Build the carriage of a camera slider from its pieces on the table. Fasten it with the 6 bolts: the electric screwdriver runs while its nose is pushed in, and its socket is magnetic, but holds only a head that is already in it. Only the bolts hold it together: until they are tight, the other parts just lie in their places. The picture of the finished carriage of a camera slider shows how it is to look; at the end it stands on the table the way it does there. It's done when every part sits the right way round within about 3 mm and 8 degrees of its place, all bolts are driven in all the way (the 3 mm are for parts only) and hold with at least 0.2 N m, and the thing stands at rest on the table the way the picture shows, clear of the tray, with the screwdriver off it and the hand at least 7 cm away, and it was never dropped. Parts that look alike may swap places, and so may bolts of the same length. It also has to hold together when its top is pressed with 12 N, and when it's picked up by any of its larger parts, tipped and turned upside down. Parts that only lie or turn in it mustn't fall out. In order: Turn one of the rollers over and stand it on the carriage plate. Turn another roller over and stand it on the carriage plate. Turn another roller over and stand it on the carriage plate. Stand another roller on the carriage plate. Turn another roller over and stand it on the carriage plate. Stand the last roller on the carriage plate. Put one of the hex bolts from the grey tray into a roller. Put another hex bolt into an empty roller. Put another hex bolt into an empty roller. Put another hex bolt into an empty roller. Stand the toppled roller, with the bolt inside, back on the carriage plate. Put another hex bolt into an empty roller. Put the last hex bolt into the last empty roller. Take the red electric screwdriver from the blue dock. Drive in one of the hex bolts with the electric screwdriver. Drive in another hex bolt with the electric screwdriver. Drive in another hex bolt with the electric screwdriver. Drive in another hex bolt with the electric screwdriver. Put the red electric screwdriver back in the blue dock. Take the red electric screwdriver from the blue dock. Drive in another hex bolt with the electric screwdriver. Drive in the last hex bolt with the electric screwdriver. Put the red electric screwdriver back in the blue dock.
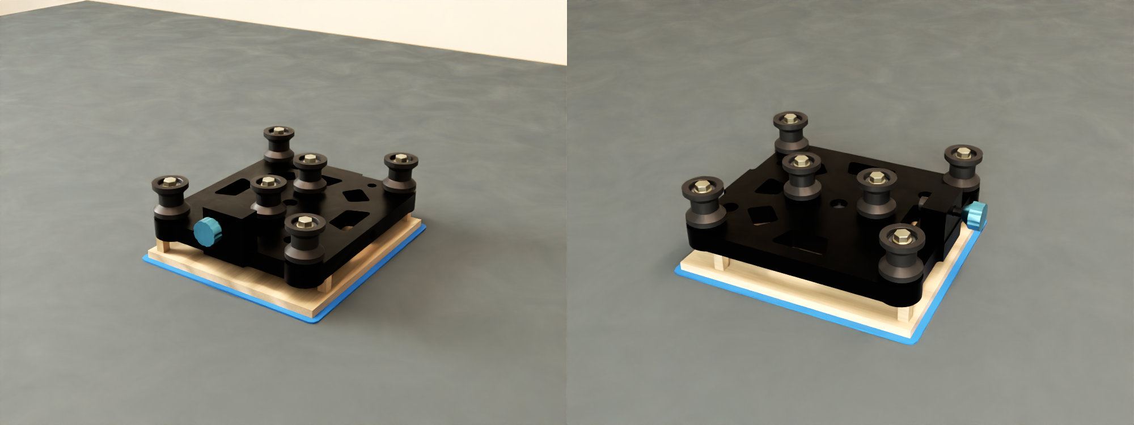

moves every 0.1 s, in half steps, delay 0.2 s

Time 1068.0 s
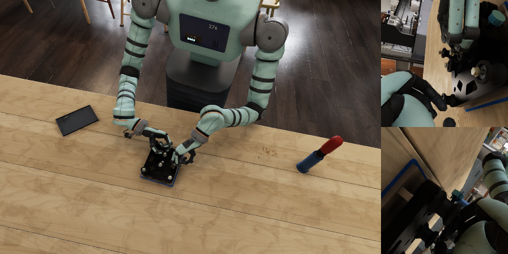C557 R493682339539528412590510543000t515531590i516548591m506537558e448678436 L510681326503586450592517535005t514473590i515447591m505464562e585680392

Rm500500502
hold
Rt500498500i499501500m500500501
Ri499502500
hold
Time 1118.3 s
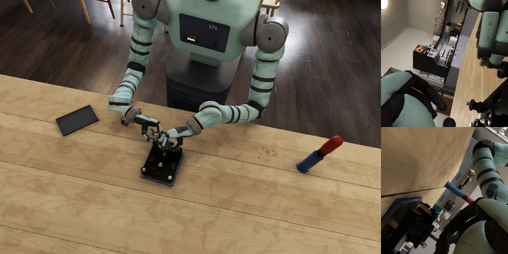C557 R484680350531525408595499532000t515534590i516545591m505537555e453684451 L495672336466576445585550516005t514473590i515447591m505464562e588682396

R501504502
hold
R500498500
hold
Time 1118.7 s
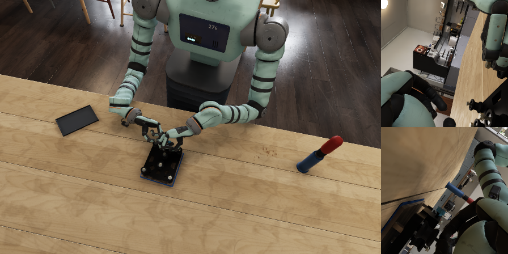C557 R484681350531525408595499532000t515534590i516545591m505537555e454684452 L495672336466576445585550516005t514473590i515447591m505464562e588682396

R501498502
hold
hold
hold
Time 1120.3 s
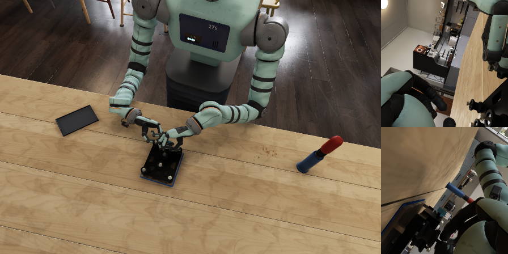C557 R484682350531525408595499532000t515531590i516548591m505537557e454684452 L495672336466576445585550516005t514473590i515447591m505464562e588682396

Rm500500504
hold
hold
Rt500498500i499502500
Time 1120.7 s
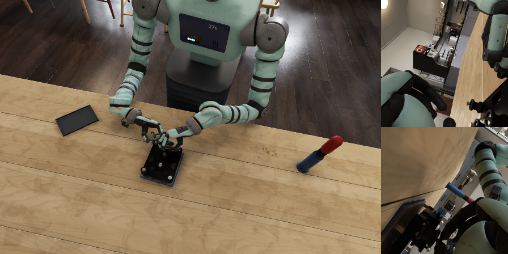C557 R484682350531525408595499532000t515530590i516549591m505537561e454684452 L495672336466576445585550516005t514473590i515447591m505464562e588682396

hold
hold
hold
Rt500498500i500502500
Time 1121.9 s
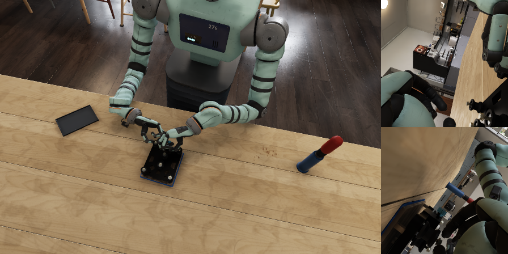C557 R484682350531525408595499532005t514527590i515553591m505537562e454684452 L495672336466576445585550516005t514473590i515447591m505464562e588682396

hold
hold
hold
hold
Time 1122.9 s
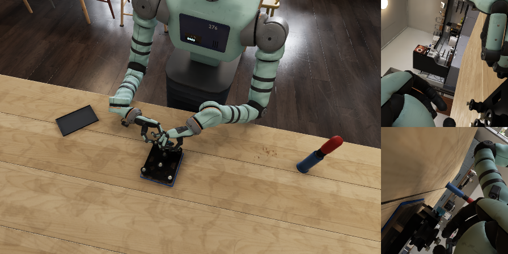C557 R484681350531525408595499532005t514527590i515553592m505537562e453684452 L495672336466576445585550516005t514473590i515447591m505464562e588682396

R501466502
R501474502
R501482502
R501490502
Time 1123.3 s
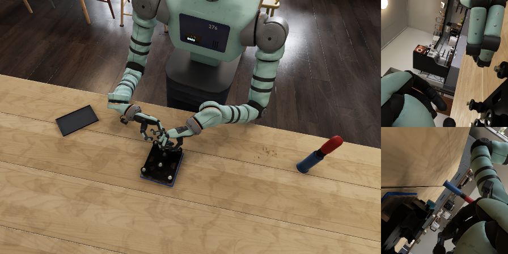C557 R484676350531525408595499531005t515527590i515553592m505537562e451683451 L495672336466576445585550516005t514473590i515447591m505464562e588682396

R503494501
hold
hold
hold
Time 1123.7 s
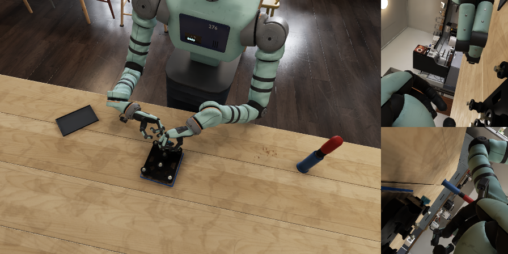C557 R484674350531525408595499532005t515527590i515553592m505537562e450683450 L495672336466576445585550516005t514473590i515447591m505464562e588682396

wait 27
E503500
E521500
E551500
E580500
E594500
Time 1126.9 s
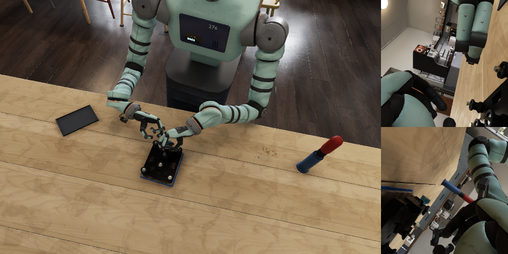C557 R484674350531525408595499532005t515527590i515553591m505537562e451683450 L495672336466576445585550516005t514473590i515447591m505464562e588682396

E587500
E560500
hold
hold
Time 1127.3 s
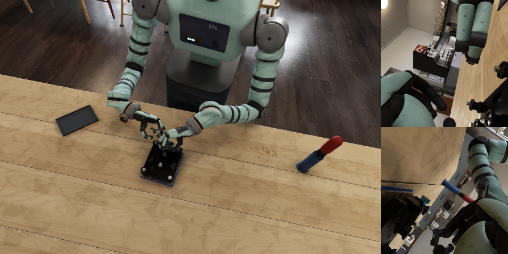C557 R484674350531525408595499532005t515527590i515553592m505537562e451683450 L495672336466576445585550516005t514473590i515447591m505464562e588682396

hold
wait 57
R500496502
R500494502 L502494502
R502488502 L502490502
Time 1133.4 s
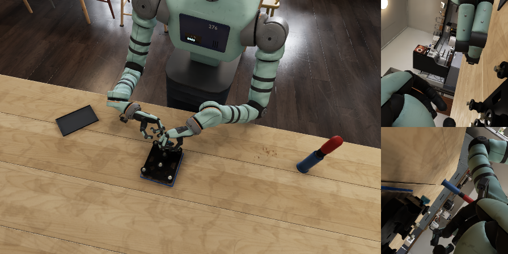C557 R484674350531525408595499532005t515527590i515553591m505537562e451683450 L495672336466576445585550516005t514473590i515447591m505464562e588682396

R504482502502502500500 L506482502502500498500
R504476500506506502500t500497500i499503500 L514476503506500498500
R506478498514512503500t500494501i499506500 L526478502514498499500
R508482497520514506500 L538482503520496498500
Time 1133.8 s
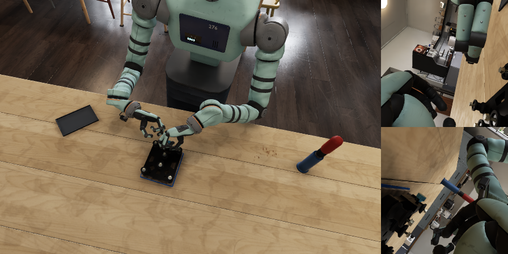C557 R484671350530526408595499530005t515527590i515553592m505537562e450683450 L496670336466577446585549517005t514473590i515447591m505464562e587681395

R510488495524518506500 L548488504524496496500
R510492495528520506500 L554494506526496496500
R510492495528522504500 L558496507528494498500
R511494493528522504500t500500499 L558496507530494498500
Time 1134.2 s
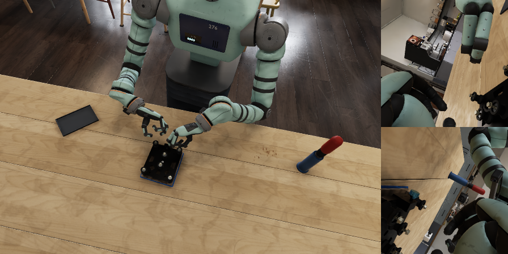C557 R486669349517542411598499518014t514521591i514558592m505537562e448682447 L504667337469585458586544526005t514473590i515447591m505464562e591680393

R513496493530522502500 L556496506530494500500
R513496493530522500500e507488460 L556496504530492500500
R511496493530522500500 L558496507530490502500
R511496493530522498500 L558496509530490504500e536492505
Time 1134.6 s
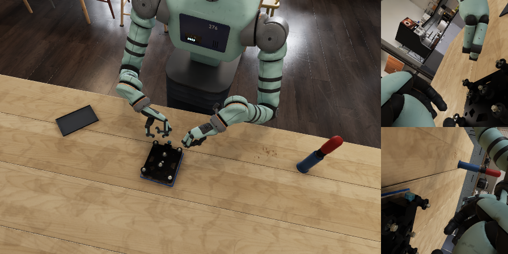C557 R487669347502561420600499501014t514521590i514559592m505537562e447679440 L517667338471593476584537539005t514473590i515447591m505464562e598678391

R511494493530522496500 L558496509530490504500
R509494493530522496500 L558496509528490506500
R509496493528522496500e511482459 L557496511527488508500
R509496493529522494500 L557496511527486508500
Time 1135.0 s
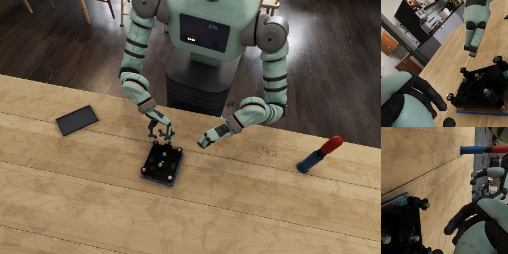C557 R489670345492575435599500487014t514521590i514559592m505537562e448676431 L528667340469595493580530551005t514473590i515447591m505464562e607676392

R509496493529522492500 L559496511527486510500
R509496493529522490500e493474463 L559496513527484512500e540494533
R509496493527522490500e483468465 L559496515525484512500
R507496492527522488500 L557494517523482514500
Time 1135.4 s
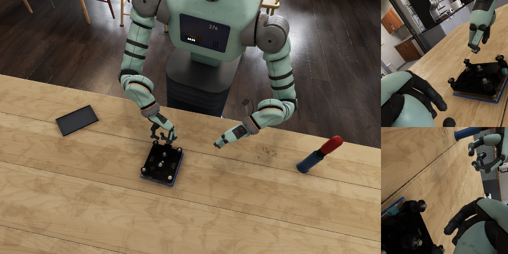C557 R491670343486590458595500468014t514521590i514559592m505537562e450672423 L543667343461592511571522566005t514473590i515447591m505464562e618674397

R505498492527520486500 L559494517523482516500
R507498492525520486500 L561496517523482516500
R507498492525522486500 L559494519521480518500e524498556
R505496492525522486500 L559494519519478518500
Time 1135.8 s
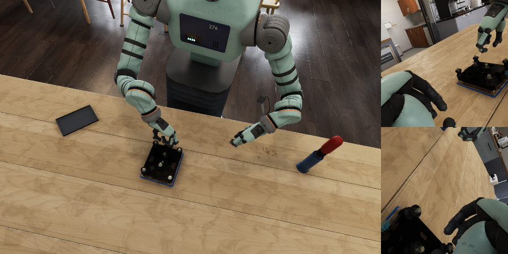C557 R492670342488597477589500455014t514521590i514559592m505537562e448666416 L554666346451585520561517577005t514473590i515447591m505464562e626672407

R505498492523522484500 L559492519517478519500
R505498492524522482500 L559492521515478519500
R502498494522522482500 L559492521515478519500e505500565
R502498494522522482500e487486491 L561490521512476521500
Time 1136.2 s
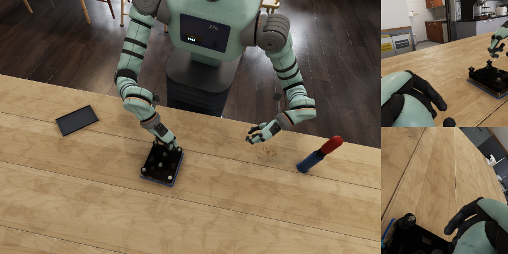C557 R494671340499600500579501439014t514521590i514559592m505537562e450663412 L569665350434572522543512589005t514473590i515447591m505464562e632671420

R503500492520522479500 L561488519510476523500
R503500492520522477500 L561488519510476523500
R504498494518522477500 L563488519508476523500
R502498496516520479500 L563488517506474523500e484500553
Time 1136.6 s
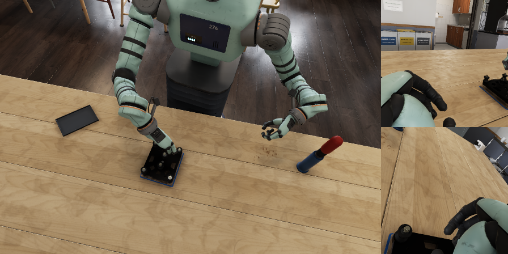C557 R495671338515598516568501427014t514521590i514559592m505537562e448660410 L582663354420558514524509597005t514473590i515447591m505464562e632671435

R502500496514518481500 L563488515504474522500
R500500498511514485500 L565486513504474522500
R500498500507508491500 L565484511504474524500
R500498500502504494500 L565484509502474524500e480504526
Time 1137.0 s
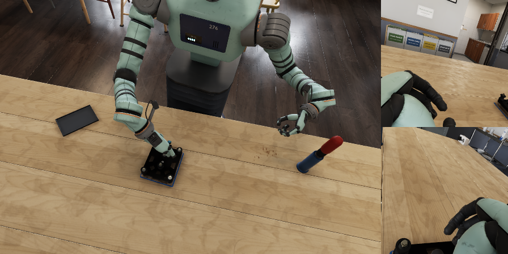C557 R497671337530592523558501419014t514521590i514559592m505537562e449661410 L594661356411545502506508600005t514473590i515447591m505464562e630670448

R500498502 L566484505500474524500
L568482501498474524500
L570480498498474524500
L571478494496476526500
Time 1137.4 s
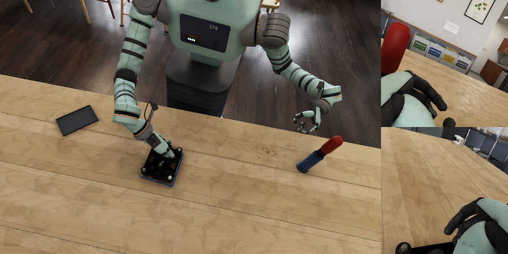C557 R497672337536590525555501416014t514521590i514559592m505537562e450662410 L611657357405526482482504598005t514473590i515447591m505464562e626670454

L573478490494476526500e491510487
L573478486494474526500
L572478482494474528500
L570478479494476526500
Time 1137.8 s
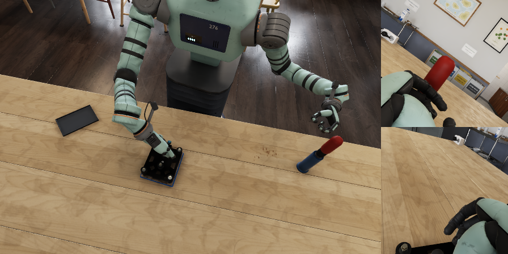C557 R497672337536590525555501416014t514521590i514559592m505537562e450662410 L626653355406509466466502594005t514473590i515447591m505464562e625671455

L560480481494480522500
L545482486495484516500
L529488490495490510500
L512492495498494506500
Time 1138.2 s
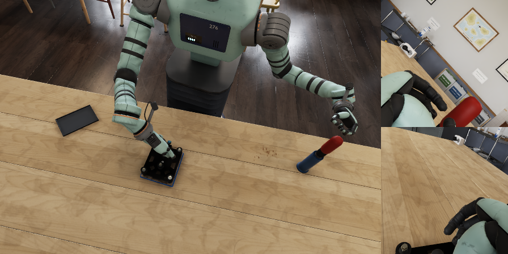C557 R497672337536590525555501416014t514521590i514559592m505537562e450662410 L643648350414489449449498586005t514473590i515447591m505464562e625672450

hold
L500496502
hold
hold
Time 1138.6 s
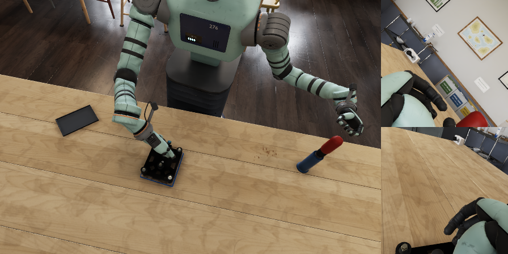C557 R497672337536590525555501416014t514521590i514559592m505537562e450662410 L646647349417485446446497584005t514473590i515447591m505464562e626673448

hold
Rt500499501i500500501
Rt500496506i499505507
Rt500486513i498516513
Rt500476513i499525511
Rt499475507i500522504
Rt498482500i501513499
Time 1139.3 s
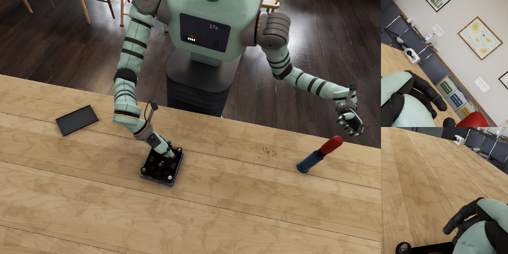C557 R497672337536590525555501416023t515516597i513566600m505537562e450662410 L646647349417485446446497584005t514473590i515447591m505464562e626673448

hold
hold
hold
hold
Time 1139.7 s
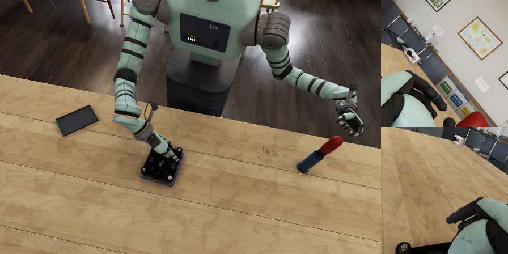C557 R497672337536590525555501416059t513491604i513588604m505537562e450662410 L646647349417485446446497584005t514473590i515447591m505464562e626673448

Lt500502502i500498503m500500501
Lt501509509i499489510m499498513
Lt500522514i500476514m498485532
Lt501531511i502472509m498458539
Lt499526504i504479502m499451527
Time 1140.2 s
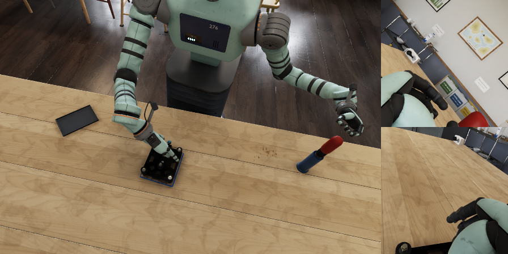C557 R497672337536590525555501416061t513489603i513589604m505537562e450662410 L646647349417485446446497584010t514476593i514443596m505464566e626673448

Lt498515499i503488498m500466509
Lt498507499i502494499m500482501
hold
Lm500496500
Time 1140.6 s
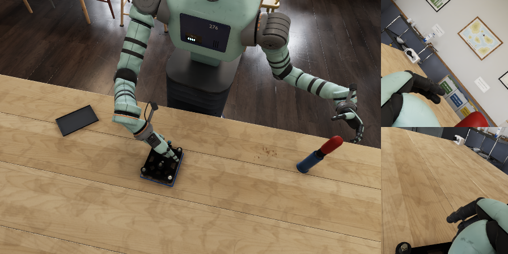C557 R497672337536590525555501416061t513489603i513589604m505537562e450662410 L646647349417485446446497584081t514508604i517413604m503416605e626673448

Lt500501500
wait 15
L496496502
L494498498
L491500491t500494501i500505501m500505500
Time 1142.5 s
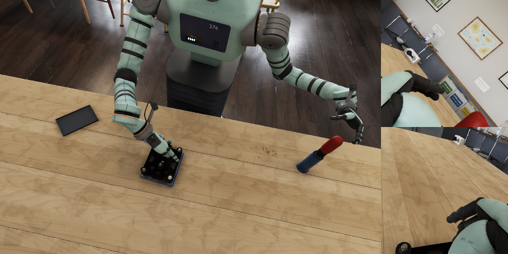C557 R497672337536590525555501416061t513489603i513589604m505537562e450662410 L646647349417485446446497584081t513511603i518411604m503410605e626673448

L483502483e489512481
L474502474t500494501i500505501m500505500
L468502467i500504500m500505500
L462500467
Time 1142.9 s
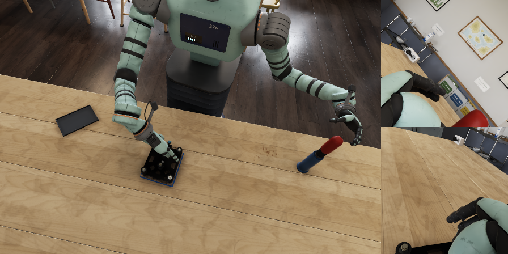C557 R497672337536590525555501416061t513489603i513589604m505537562e450661410 L644647346417485446446497584080t513507604i518415605m503414605e624674446

L460498469t500498500
L458494471
L458492473t500499500i500503500m500501500
L460490477t500486502i500511501m500506500
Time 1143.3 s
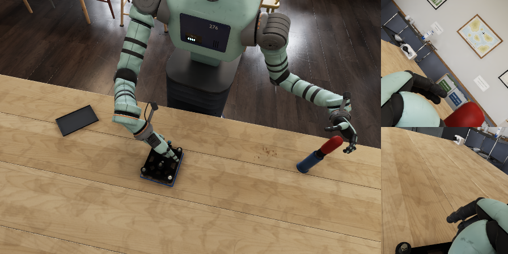C557 R497672337536590525555501416061t513489603i513589604m505537562e450661410 L636648338417485446446497584072t513503605i518419605m503419605e622676442

L462490479t500500499i500499500m500501500
L465492481m500499500
L471492486t500506498m500497500
L477492488
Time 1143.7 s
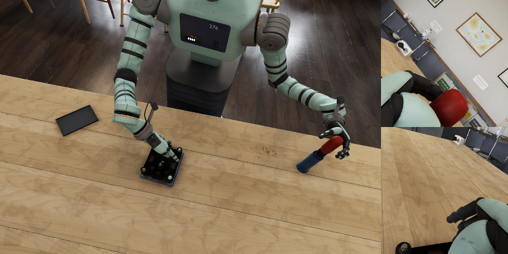C557 R497672337536590525555501416061t513489603i513589604m505537562e450661410 L628647333417485446446497584060t513496606i518426606m503422605e621678439

L483494493
L490496497t500501500
L496496500
L496496502
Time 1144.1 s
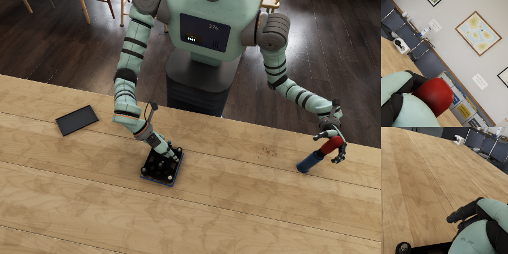C557 R497672337536590525555501416061t513489603i513589604m505537562e450661410 L622647329417485446446497584069t513501604i518419605m503419605e620679437

hold
hold
L500496502t500496500i500503500m500503500
Lt500494500i500505500m500505500
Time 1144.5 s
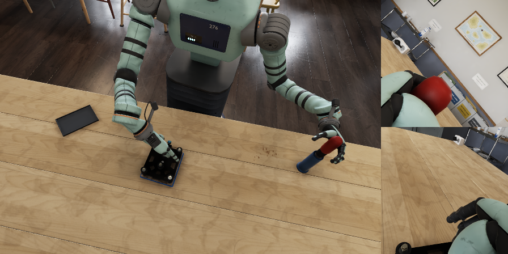C557 R497672337536590525555501416061t513489603i513589604m505537562e450662410 L621647329417485446446496584070t513502604i518419605m503419605e619679437

Lt500494500i500505500m500505500
Lt500494500i500505500m500505500
Lt500494500i500505500m500505500
Lt500494500i500505500m500505500
Lt500495500i500505500m500505500
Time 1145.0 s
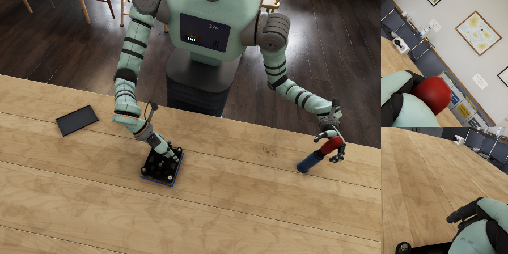C557 R497672337536590525555501416061t513489603i513589604m505537562e450661410 L622647329417485446446496584056t513495604i518426605m503426605e620679436

Lt500495500i500505500m500505500
Lt500496500i500505500m500505500
Lt500496500i500505500m500505500
Lt500496500i500505500m500505500
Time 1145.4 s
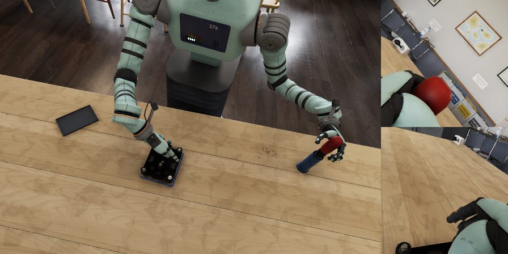C557 R497672337536590525555501416061t513489603i513589604m505537562e450661410 L622647329417485446446496584044t513488604i518432605m503432605e620679436

Lt500496500i500505500m500505500
Lt500496500i500505500m500505500
Lt500496500i500505500m500505500
Lt500496500i500505500m500505500
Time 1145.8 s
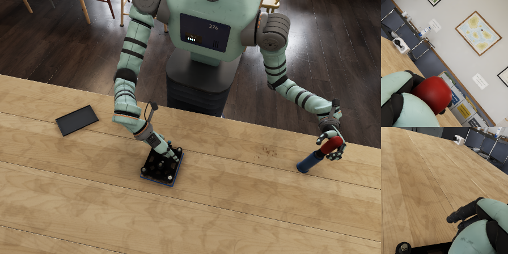C557 R497672337536590525555501416061t513489603i513589604m505537562e450662410 L622647329417485446446496584034t513485604i518438605m504437605e620679436

Lt500496500i500505500m500505500
Lt500496500i500505500m500505500
Lt500496500i500505500m500505500
Lt499496500i500505500m500505500
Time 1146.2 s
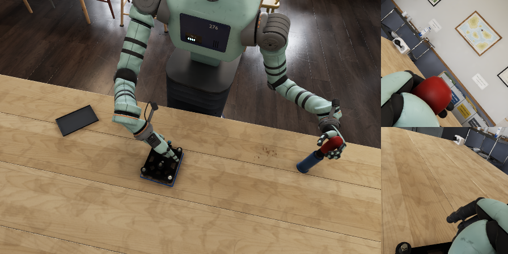C557 R497672337536590525555501416061t513489603i513589604m505537562e450661410 L622647329417485446446496584022t513479604i518445605m504444605e620679436

Lt499496500i500506500m500505500
Lt500496500i500506500m500505500
Lt500495500i500506500m500506500
Lt500495500i500501500m500506500
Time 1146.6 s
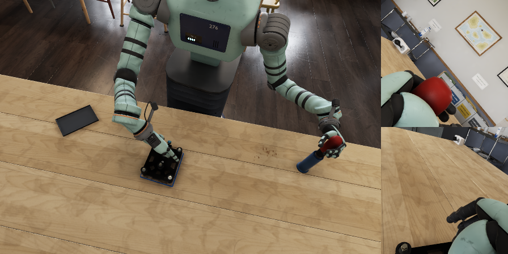C557 R497672337536590525555501416061t513489603i513589604m505537562e450661410 L621647329417485446446496584011t513475604i518451606m504451606e620679436

Lt500499500i500502500m500502500
Lt502486495i499512495m500504497
Lt504472486i498522488m500508494
Lt505465478i498526483m501511492
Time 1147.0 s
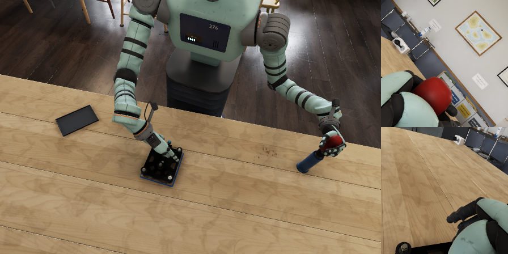C557 R497672337536590525555501416061t513489603i513589604m505537562e450662410 L621647329417485446446496584004t513471604i518453606m504456605e620679436

Lt505471482i498522486m501508495
Lt506475485i498523486
hold
Li497524485m501508496
